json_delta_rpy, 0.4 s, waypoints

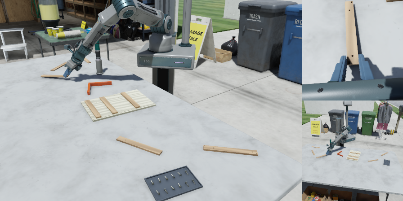R 315 -531 36, -6 -64 -77, -100 9 0, 23. Base. Camera 1607 221 556, -88 -16 -44, -18 98 0

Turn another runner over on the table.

{"arm": {"position": {"x": 7.8, "y": -15.2, "z": 84.4}, "rotation": {"roll": 20.8, "pitch": -2.1, "yaw": -16.3}, "grip": 0.16}, "base": {"forward": -0.1, "left": 0.0, "turn_left": 0.0}}
